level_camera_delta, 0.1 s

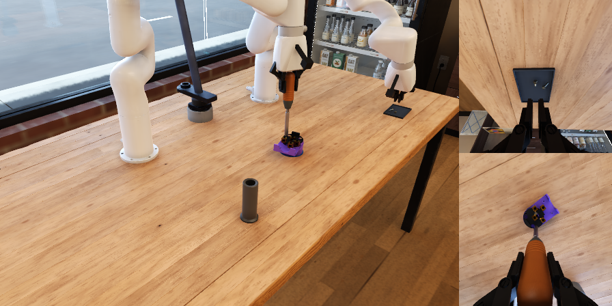R 189 423 1135, 3 100 -9, -91 -1 -41, 34. L 667 562 1382, 24 93 27, -76 1 65, 8. Camera 645, 0 51 86, 100 0 0

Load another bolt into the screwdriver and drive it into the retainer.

R500499500499500500466 L500500500500500500501
